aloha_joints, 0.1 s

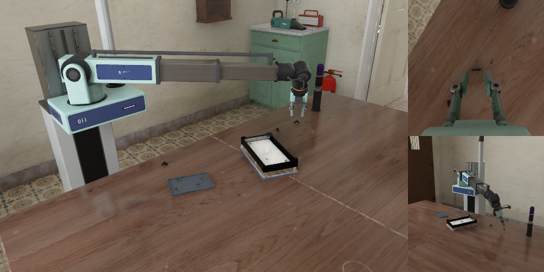R joints -53 86 217 212 21 -80 -76, 535 775 60, -22 30 -93, 81 59 0, 33. Torso joints 605. Base. Camera 1393 -404 658, -72 53 -44, 62 79 -5
[-0.922, 1.499, 0.217, 0.212, 0.370, -1.402, -1.328, 0.35, 0.605, 0.000, 0.000, 0.000]

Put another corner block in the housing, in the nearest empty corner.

[-0.924, 1.487, 0.219, 0.213, 0.377, -1.388, -1.333, 0.35, 0.605, 0.000, 0.000, 0.000]
